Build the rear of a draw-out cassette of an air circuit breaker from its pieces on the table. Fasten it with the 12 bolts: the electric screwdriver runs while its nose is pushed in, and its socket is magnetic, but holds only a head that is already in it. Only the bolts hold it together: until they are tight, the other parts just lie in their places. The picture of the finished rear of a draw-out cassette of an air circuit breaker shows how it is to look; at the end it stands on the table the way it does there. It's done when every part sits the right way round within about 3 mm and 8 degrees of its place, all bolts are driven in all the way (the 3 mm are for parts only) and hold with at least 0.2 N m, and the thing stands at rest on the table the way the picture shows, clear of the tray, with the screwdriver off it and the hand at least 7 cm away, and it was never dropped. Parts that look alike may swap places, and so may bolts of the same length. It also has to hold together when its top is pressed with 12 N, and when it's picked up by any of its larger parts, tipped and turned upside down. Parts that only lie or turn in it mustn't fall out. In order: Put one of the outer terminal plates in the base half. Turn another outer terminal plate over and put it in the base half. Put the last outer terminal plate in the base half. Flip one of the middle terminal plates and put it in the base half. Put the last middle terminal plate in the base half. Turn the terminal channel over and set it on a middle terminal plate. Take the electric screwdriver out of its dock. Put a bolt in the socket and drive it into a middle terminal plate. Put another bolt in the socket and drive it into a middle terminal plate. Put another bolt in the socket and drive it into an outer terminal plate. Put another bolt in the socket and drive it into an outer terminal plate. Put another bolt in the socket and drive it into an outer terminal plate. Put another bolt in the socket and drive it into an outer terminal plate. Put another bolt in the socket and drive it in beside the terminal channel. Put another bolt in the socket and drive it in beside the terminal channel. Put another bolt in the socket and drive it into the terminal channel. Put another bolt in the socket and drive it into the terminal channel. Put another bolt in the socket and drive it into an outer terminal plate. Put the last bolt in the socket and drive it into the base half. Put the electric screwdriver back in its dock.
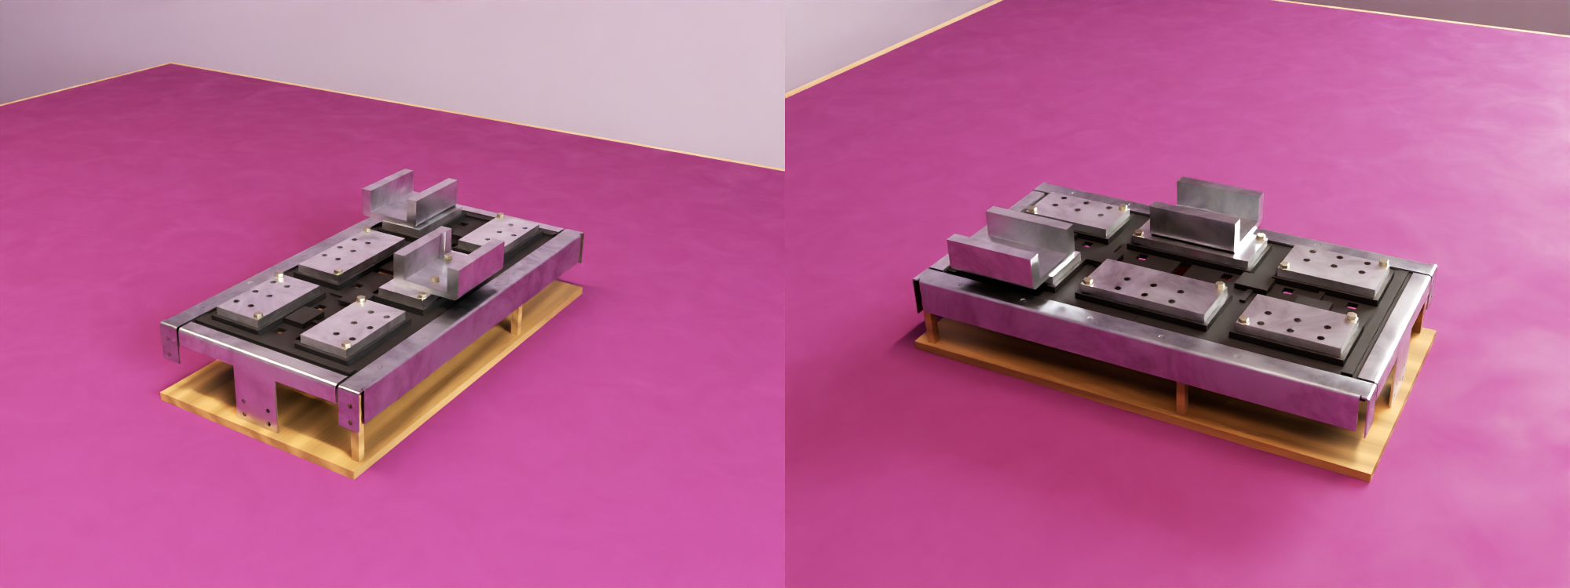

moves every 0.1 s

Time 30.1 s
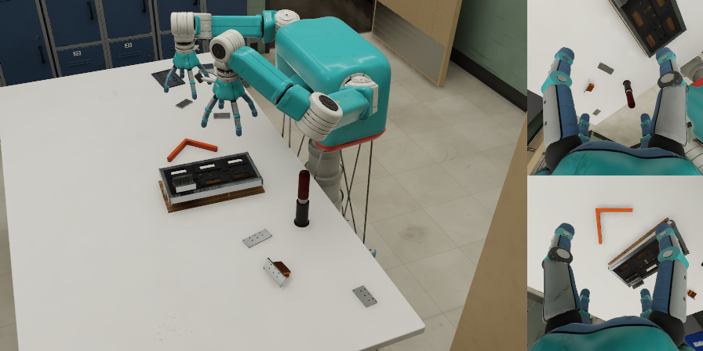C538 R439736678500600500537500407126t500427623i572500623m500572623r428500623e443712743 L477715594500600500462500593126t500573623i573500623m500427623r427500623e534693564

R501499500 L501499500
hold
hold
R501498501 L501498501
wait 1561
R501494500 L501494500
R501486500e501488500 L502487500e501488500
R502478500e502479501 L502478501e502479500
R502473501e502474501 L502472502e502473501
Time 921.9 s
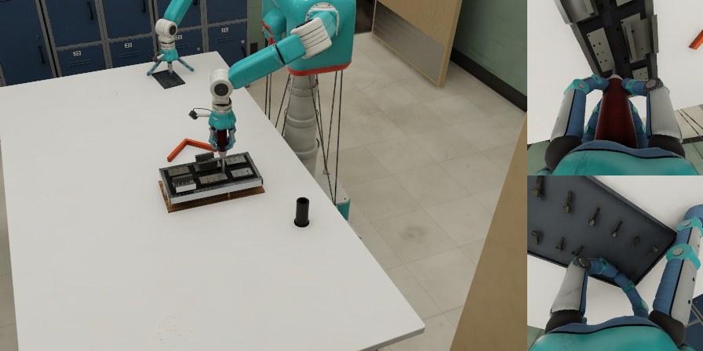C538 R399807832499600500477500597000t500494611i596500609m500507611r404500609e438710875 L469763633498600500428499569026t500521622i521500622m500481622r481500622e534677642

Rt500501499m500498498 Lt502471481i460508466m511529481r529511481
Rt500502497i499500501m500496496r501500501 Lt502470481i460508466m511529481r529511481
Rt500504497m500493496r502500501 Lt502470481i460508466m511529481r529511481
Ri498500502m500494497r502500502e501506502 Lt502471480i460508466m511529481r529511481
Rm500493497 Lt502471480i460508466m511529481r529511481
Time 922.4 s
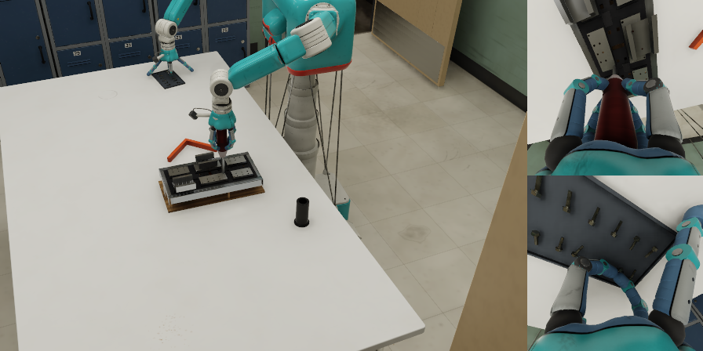C538 R399807832499600500477500597000t500495610i595500610m500506610r406500610e438711876 L469763633498600500428499569026t500521622i521500622m500481622r481500622e534678642

Rt500505497i498500502m500492495r504500503 Lt502470480i460508466m511529481r529511481
R501500500r502500502 Lt502470481i460508466m511529481r529511482
R501499500t500506496i498500501m500491494r502500501 Lt502471481i460508466m511529481r529511482
R500496500i498500501m500490493r502500502 Lt502471480i460508466m511529481r529511481
R500493500t500507495m500489492 Lt502470480i460508466m511529481r529511481
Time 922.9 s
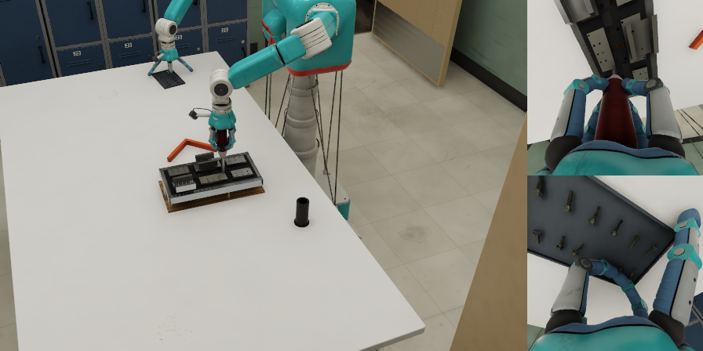C538 R399806832499600500477500597000t500496611i591500613m500506611r409500613e438711876 L468763633498600500428499569026t500521622i521500622m500481622r481500622e534678642

R500492499i496500503m500488491r503500502 Lt502470480i460508466m511529481r529511481
R500492498t500508494m500487490r501500500 Lt502471481i460508466m511529481r529511482
R500494499t500508493i496500503m500487489 Lt502471481i460508466m511529481r529511482
Ri497500502m500486488r502500501 Lt502470480i460508466m511529481r529511481
R500498500t500509492i497500502m500485487r504500503 Lt502470480i460508466m511529481r529511481
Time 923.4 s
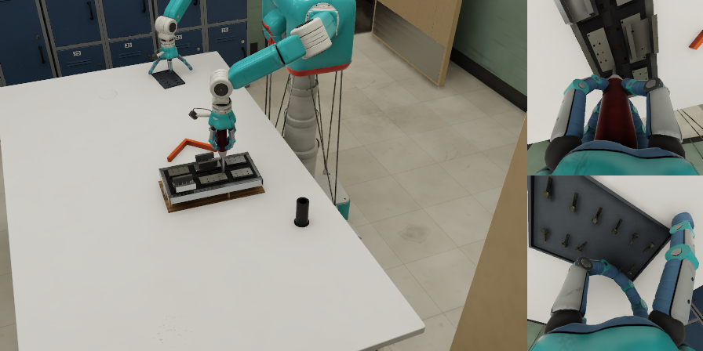C538 R399804832499600500477500597000t500496611i587500616m500506611r412500614e438709877 L468763633498600500428499569026t500521622i521500622m500481622r481500622e534678642

Lt502470481i460508466m511529481r529511482
Rt500510491i498500501m500484486r503500502 Lt502471481i460508466m511529481r529511482
Ri498500501m500483485r502500501 Lt502470480i460508466m511529481r529511481
Rt500511490m500482484r502500501 Lt502470480i460508466m511529481r529511481
Ri499500501r502500501 Lt502470481i460508466m511529481r529511482
Rt500512489i499500501m500481483 Lt502471481i460508466m511529481r529511482
Ri498500501m500481482r502500501 Lt502470481i460508466m511529481r529511482
Rt500513488m500480481r502500501 Lt502470480i460508466m511529481r529511481
Ri498500501m500480480 Lt502470480i460508466m511529481r529511481
Rt500514487i498500501m500479479r502500501 Lt502470480i460508466m511529481r529511481
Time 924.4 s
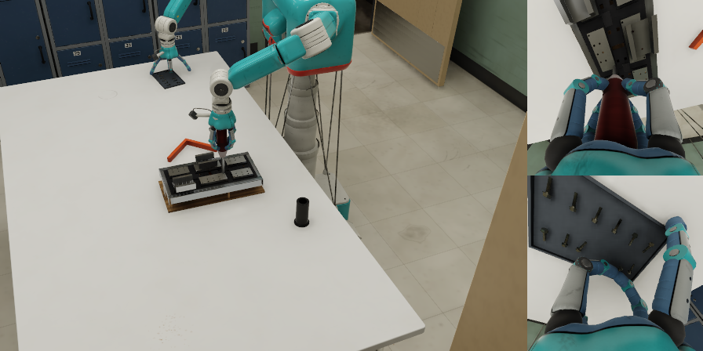C538 R399804832499600500478500597000t500496611i582500619m500506611r418500618e438709877 L468763633498600500428499569026t500521622i521500622m500481622r481500622e534678642

Rt500514486m500478478r502500501 Lt502470481i460508466m511529481r529511482
Ri498500501m500478477 Lt502470481i460508466m511529481r529511482
Rt500512489m500481482r501500501 Lt502470481i460508466m511529481r529511482
Rt500510491i501500500m500484486r499500500 Lt502470480i460508466m511529481r529511481
Rt500507494i502500499m500487490r498500499 Lt502470480i460508466m511529481r529511481
Rt500505496i504500498m500491493r496500498 Lt502470480i460508466m511529481r529511481
Rt500503497i505500497m500494495r495500497 Lt502470481i460508466m511529481r529511482
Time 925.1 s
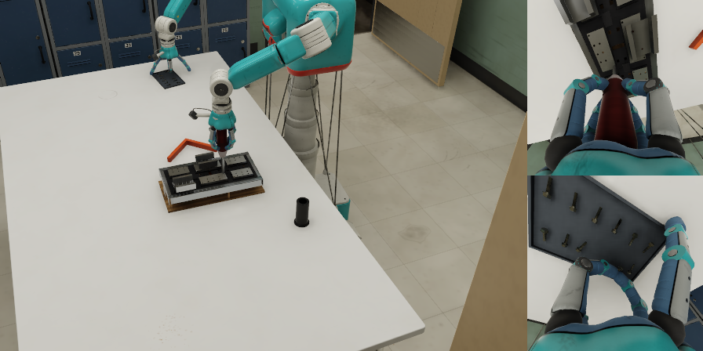C538 R399804832499600500477500597000t500496611i582500619m500506611r418500619e438709877 L468763633498600500428499569026t500521622i521500622m500481622r481500622e534678642

Ri506500496m500493495r494500496 Lt502470481i460508466m511529481r529511482
Rt500504496m500493494 Lt502470480i460508466m511529481r529511481
Rt500505496m500492494r497500498 Lt502470480i460508466m511529481r529511481
Rt500506496m500491493 Lt502470480i460508466m511529481r529511481
Rt500506495m500490492 Lt502470481i460508466m511529481r529511482
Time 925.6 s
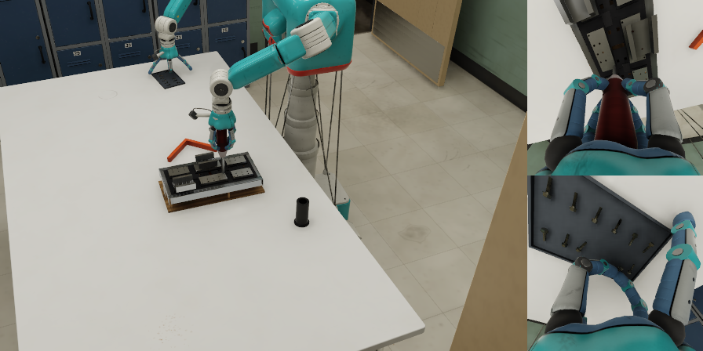C538 R399804832499600500477500597000t500495611i588500615m500506611r412500615e438709877 L468763633498600500428499569026t500521622i521500622m500481622r481500622e534678642

Rt500507495r501500500 Lt502470481i460508466m511529481r529511482
Ri499500501m500489491r501500501 Lt502470481i460508466m511529481r529511482
Rt500508494m500488490r501500501 Lt502470480i460508466m511529481r529511481
Rm500487489r501500501 Lt502470480i460508466m511529481r529511481
Rt500508493i498500501m500486488r502500501 Lt502470480i460508466m511529481r529511481
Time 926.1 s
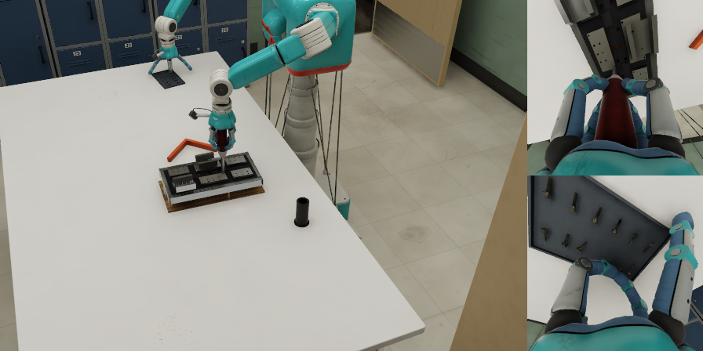C538 R399804832499600500477500597000t500496611i587500616m500506611r413500616e438709877 L468763633498600500428499569026t500521622i521500622m500481622r481500622e534678642

Rt500509492r502500501 Lt502470481i460508466m511529481r529511482
Ri498500501m500485487 Lt502470481i460508466m511529481r529511482
Rt500510492m500484486r501500501 Lt502470480i460508466m511529481r529511482
Rt500510491i499500501m500483485r501500501 Lt502470480i460508466m511529481r529511482
Ri498500501m500483484r502500501 Lt502470480i460508466m511529481r529511482
Rt500511490m500482483r502500501 Lt502470481i460508466m511529481r529511482
Ri498500501r502500501 Lt502470481i460508466m511529481r529511482
Rt500512489m500481481 Lt502470480i460508466m511529481r529511482
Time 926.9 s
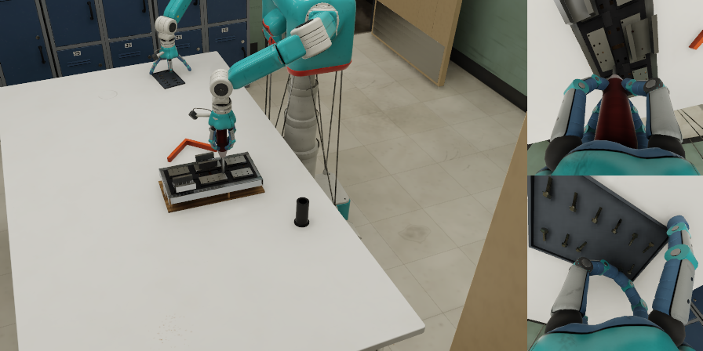C538 R399804832499600500477500597000t500496611i583500618m500506611r417500618e438709877 L468763633498600500428499569026t500521622i521500622m500481622r481500622e534678642

Ri498500501m500480481r502500501 Lt502470480i460508466m511529481r529511482
Lt502470480i460508466m511529481r529511482
Rm500480480 Lt502470480i460508466m511529481r529511482
Ri499500501r501500501 Lt502470480i460508466m511529481r529511482
Rr501500501 Lt502470480i460508466m511529481r529511482
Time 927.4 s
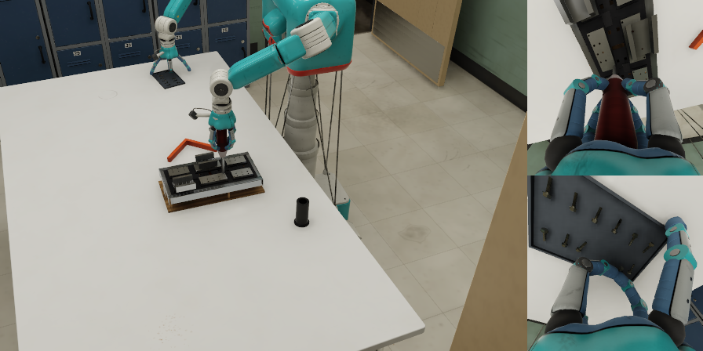C538 R399804832499600500477500597000t500496611i582500619m500506611r418500619e438709877 L468763633498600500428499569026t500521622i521500622m500481622r481500622e534678642

Lt502470480i460508466m511529481r529511482
Lt502470480i460508466m511529481r529511482
Lt502470480i460508466m511529481r529511482
Lt502470480i460508466m511529481r529511482
Lt502470480i460508466m511529481r529511482
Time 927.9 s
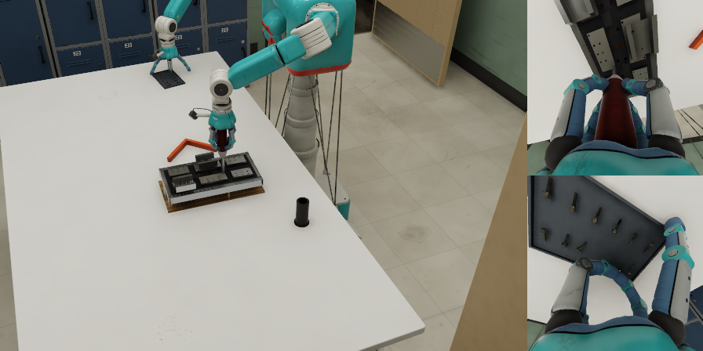C538 R399804832499600500477500597000t500496611i581500619m500505611r419500619e438709877 L468763633498600500428499569026t500521622i521500622m500481622r481500622e534678642

Lt502470480i460508466m511529481r529511482
Lt502470480i460508466m511529481r529511482
Lt502470480i460508466m511529481r529511482
L502503500t502470480i460508466m511529481r529511482
L502500500t502470480i460508466m511529481r529511482
L501495501t502470480i460508466m511529481r528511482
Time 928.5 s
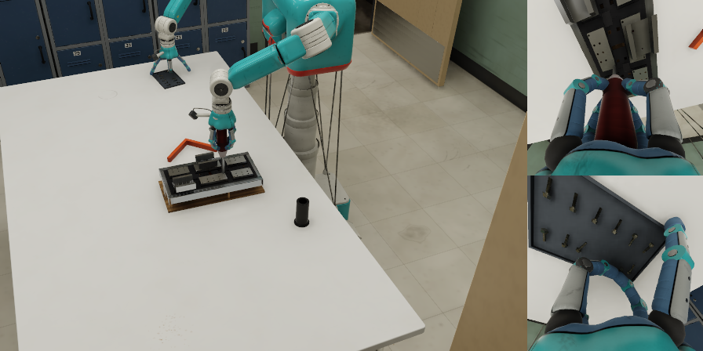C538 R399804831499600500477500597000t500497610i581500619m500505611r419500619e438709877 L469762632499600500428499569026t500521622i521500622m500481622r481500622e534677642

Rt500510492m500483484 L501489501t502470480i460508466m511529481r529511482
Rt500507494i501500499m500486487r499500499 L501484501t502470480i460508465m511529481r529511481
Rt500507495i502500499m500487489r498500498 L500479501t502470480i460508465m511529481r529511481
Ri503500498m500487488r497500498 L500482501t502470480i460508465m511529481r529511481
Rt500506495i503500498m500488489r497500498 L501488500t502470480i460508465m511529481r529511481
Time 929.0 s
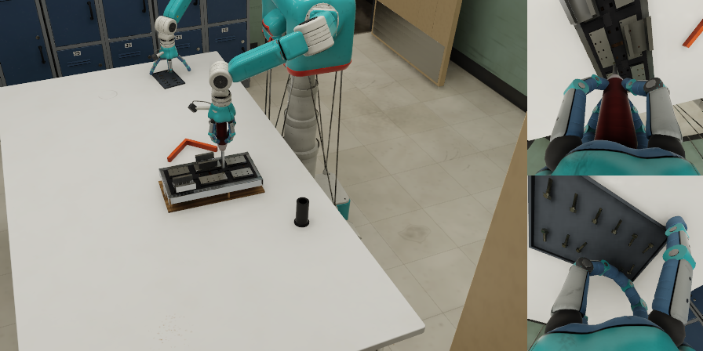C538 R399804831499600500477500597000t500497611i583500618m500505611r418500618e438709877 L469756633499600500428499569026t500521622i521500622m500481622r481500622e536676643

Rt500503498i503500498m500492493r496500498 L501492500t502470480i460508465m511529481r529511481
Rt500501499i504500498m500494495r496500498 Lt502470480i460508465m511529481r529511481
Ri505500497r495500497 Lt502470480i460508465m511529481r529511481
Lt502470480i460508465m511529481r529511481
Rt500502499i503500498r497500498 Lt502470480i460508466m511529481r529511481
Lt502470480i460508466m511529481r529511481
Lt502470480i460508465m511529481r529511481
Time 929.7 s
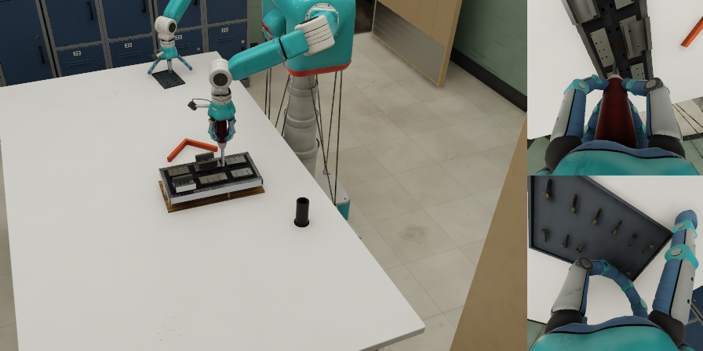C538 R399804831500600500477500597000t500496611i591500613m500505611r410500613e438709877 L469754633499600500428499569026t500521622i521500622m500481622r481500622e537675643

Ri501500499 Lt502470480i460508465m511529481r529511481
Ri501500499 Lt502470480i460508465m511529481r529511481
Lt502470480i460508466m511529481r529511481
Lt502470480i460508466m511529481r529511481
Lt502470480i460508465m511529481r529511481
Ri499500500 Lt502470480i460508465m511529481r529511481
Rm500494494 Lt502470480i460508465m511529481r529511481
Lt502470480i460508466m511529481r529511481
Lt502470480i460508466m511529481r529511481
Lt502470480i460508465m511529481r529511481
Lt502470480i460508465m511529481r529511481
Lt502470480i460508466m511529481r529511481
Lt502470480i460508466m511529481r529511481
Lt502470480i460508466m511529481r529511481
Rm500493494 Lt502470480i460508465m511529481r529511481
Lt502470480i460508465m511529481r529511481
Lt502470480i460508466m511529481r529511481
Rt500501500 Lt502470480i460508466m511529481r529511481
Lt502470480i460508466m511529481r529511481
Lt502470480i460508465m511529481r529511481
Lt502470480i460508465m511529481r529511481
Lt502470480i460508466m511529481r529511481
Lt502470480i460508466m511529481r529511481
Lt502470480i460508466m511529481r529511481
Lt502470480i460508465m511529481r529511481
Lt502470480i460508465m511529481r529511481
Lt502470480i460508466m511529481r529511481
Lt502470480i460508466m511529481r529511481
Lt502470480i460508466m511529481r529511481
Lt502470480i460508466m511529481r529511481
Lt502470480i460508466m511529481r529511481
Lt502470480i460508466m511529481r529511481
Lt502470480i460508466m511529481r529511481
Lt502470480i460508466m511529481r529511481
Lt502470480i460508466m511529481r529511481
Lt502470480i460508466m511529481r529511481
Lt502470480i460508466m511529481r529511481
Lt502470480i460508466m511529481r529511481
Lt502470480i460508466m511529481r529511481
Lt502470480i460508466m511529481r529511481
Lt502470480i460508466m511529481r529511481
Lt502470480i460508466m511529481r529511481
Lt502470480i460508466m511529481r529511481
Lt502470480i460508466m511529481r529511481
Lt502470480i460508466m511529481r529511481
Lt502470480i460508466m511529481r529511481
Lt502470480i460508466m511529481r529511481
Lt502470480i460508466m511529481r529511481
Lt502470480i460508466m511529481r529511481
Lt502470480i460508466m511529481r529511481
Lt502470480i460508466m511529481r529511481
Lt502470480i460508466m511529481r529511481
Lt502470480i460508466m511529481r529511481
Lt502470480i460508466m511529481r529511481
Lt502470480i460508466m511529481r529511481
Lt502470480i460508466m511529481r529511481
Lt502470480i460508466m511529481r529511481
Lt502470480i460508466m511529481r529511481
Lt502470480i460508466m511529481r529511481
Lt502470480i460508466m511529481r529511481
Lt502470480i460508466m511529481r529511481
Lt502470480i460508466m511529481r529511481
Lt502470480i460508466m511529481r529511481
Lt502470480i460508466m511529481r529511481
Lt502470480i460508466m511529481r529511481
Lt502470480i460508466m511529481r529511481
Lt502470480i460508466m511529481r529511481
Lt502470480i460508466m511529481r529511481
Lt502470480i460508466m511529481r529511481
Lt502470480i460508466m511529481r529511481
Lt502470480i460508466m511529481r529511481
Lt502470480i460508466m511529481r529511481
Lt502470480i460508466m511529481r529511481
Lt502470480i460508466m511529481r529511481
Lt502470480i460508466m511529481r529511481
Lt502470480i460508466m511529481r529511481
Lt502470480i460508466m511529481r529511481
Lt502470480i460508466m511529481r529511481
Lt502470480i460508466m511529481r529511481
Lt502470480i460508466m511529481r529511481
Lt502470480i460508466m511529481r529511481
Lt502470480i460508466m511529481r529511481
Lt502470480i460508466m511529481r529511481
Lt502470480i460508466m511529481r529511481
Lt502470480i460508466m511529481r529511481
Lt502470480i460508466m511529481r529511481
Lt502470480i460508466m511529481r529511481
Lt502470480i460508466m511529481r529511481
Lt502470480i460508466m511529481r529511481
Lt502470480i460508466m511529481r529511481
Lt502470480i460508466m511529481r529511481
Lt502470480i460508466m511529481r529511481
Lt502470480i460508466m511529481r529511481
Lt502470480i460508466m511529481r529511481
Lt502470480i460508466m511529481r529511481
Lt502470480i460508466m511529481r529511481
Lt502470480i460508466m511529481r529511481
Lt502470480i460508466m511529481r529511481
Lt502470480i460508466m511529481r529511481
Lt502470480i460508466m511529481r529511481
Lt502470480i460508466m511529481r529511481
Lt502470480i460508466m511529481r529511481
Lt502470480i460508466m511529481r529511481
Lt502470480i460508466m511529481r529511481
Lt502470480i460508466m511529481r529511481
Lt502470480i460508466m511529481r529511481
Lt502470480i460508466m511529481r529511481
Lt502470480i460508466m511529481r529511481
Lt502470480i460508466m511529481r529511481
Lt502470480i460508466m511529481r529511481
Lt502470480i460508466m511529481r529511481
Lt502470480i460508466m511529481r529511481
Lt502470480i460508466m511529481r529511481
Lt502470480i460508466m511529481r529511481
Lt502470480i460508466m511529481r529511481
Lt502470480i460508466m511529481r529511481
Lt502470480i460508466m511529481r529511481
Lt502470480i460508466m511529481r529511481
Lt502470480i460508466m511529481r529511481
Lt502470480i460508466m511529481r529511481
Lt502470480i460508466m511529481r529511481
Lt502470480i460508466m511529481r529511481
Lt502470480i460508466m511529481r529511481
Lt502470480i460508466m511529481r529511481
Lt502470480i460508466m511529481r529511481
Lt502470480i460508466m511529481r529511481
Lt502470480i460508466m511529481r529511481
Lt502470480i460508466m511529481r529511481
Lt502470480i460508466m511529481r529511481
Lt502470480i460508466m511529481r529511481
Lt502470480i460508466m511529481r529511481
Lt502470480i460508466m511529481r529511481
Lt502470480i460508466m511529481r529511481
Lt502470480i460508466m511529481r529511481
Lt502470480i460508466m511529481r529511481
Lt502470480i460508466m511529481r529511481
Lt502470480i460508466m511529481r529511481
Lt502470480i460508466m511529481r529511481
Lt502470480i460508466m511529481r529511481
Lt502470480i460508466m511529481r529511481
Lt502470480i460508466m511529481r529511481
Lt502470480i460508466m511529481r529511481
Lt502470480i460508466m511529481r529511481
Lt502470480i460508466m511529481r529511481
Lt502470480i460508466m511529481r529511481
Lt502470480i460508466m511529481r529511481
Lt502470480i460508466m511529481r529511481
Lt502470480i460508466m511529481r529511481
Lt502470480i460508466m511529481r529511481
Lt502470480i460508466m511529481r529511481
Lt502470480i460508466m511529481r529511481
Lt502470480i460508466m511529481r529511481
Lt502470480i460508466m511529481r529511481
Lt502470480i460508466m511529481r529511481
Lt502470480i460508466m511529481r529511481
Lt502470480i460508466m511529481r529511481
Lt502470480i460508466m511529481r529511481
Lt502470480i460508466m511529481r529511481
Lt502470480i460508466m511529481r529511481
Lt502470480i460508466m511529481r529511481
Lt502470480i460508466m511529481r529511481
Lt502470480i460508466m511529481r529511481
Lt502470480i460508466m511529481r529511481
Lt502470480i460508466m511529481r529511481
Lt502470480i460508466m511529481r529511481
Lt502470480i460508466m511529481r529511481
Lt502470480i460508466m511529481r529511481
Lt502470480i460508466m511529481r529511481
Lt502470480i460508466m511529481r529511481
Lt502470480i460508466m511529481r529511481
Lt502470480i460508466m511529481r529511481
Lt502470480i460508466m511529481r529511481
Lt502470480i460508466m511529481r529511481
Lt502470480i460508466m511529481r529511481
Lt502470480i460508466m511529481r529511481
Lt502470480i460508466m511529481r529511481
Lt502470480i460508466m511529481r529511481
Lt502470480i460508466m511529481r529511481
Lt502470480i460508466m511529481r529511481
Lt502470480i460508466m511529481r529511481
Lt502470480i460508466m511529481r529511481
Lt502470480i460508466m511529481r529511481
Lt502470480i460508466m511529481r529511481
Lt502470480i460508466m511529481r529511481
Lt502470480i460508466m511529481r529511481
Lt502470480i460508466m511529481r529511481
Lt502470480i460508466m511529481r529511481
Lt502470480i460508466m511529481r529511481
Lt502470480i460508466m511529481r529511481
Lt502470480i460508466m511529481r529511481
Lt502470480i460508466m511529481r529511481
Lt502470480i460508466m511529481r529511481
Lt502470480i460508466m511529481r529511481
Lt502470480i460508466m511529481r529511481
Lt502470480i460508466m511529481r529511481
Lt502470480i460508466m511529481r529511481
Lt502470480i460508466m511529481r529511481
Lt502470480i460508466m511529481r529511481
Lt502470480i460508466m511529481r529511481
Lt502470480i460508466m511529481r529511481
Lt502470480i460508466m511529481r529511481
Lt502470480i460508466m511529481r529511481
Lt502470480i460508466m511529481r529511481
Lt502470480i460508466m511529481r529511481
Lt502470480i460508466m511529481r529511481
Lt502470480i460508466m511529481r529511481
Lt502470480i460508466m511529481r529511481
Lt502470480i460508466m511529481r529511481
Lt502470480i460508466m511529481r529511481
Lt502470480i460508466m511529481r529511481
Lt502470480i460508466m511529481r529511481
Lt502470480i460508466m511529481r529511481
Lt502470480i460508466m511529481r529511481
Lt502470480i460508466m511529481r529511481
Lt502470480i460508466m511529481r529511481
Lt502470480i460508466m511529481r529511481
R501497500 Lt502470480i460508466m511529481r529511481
R500494501 Lt502470480i460508466m511529481r529511481
R500491501 Lt502470480i460508466m511529481r529511481
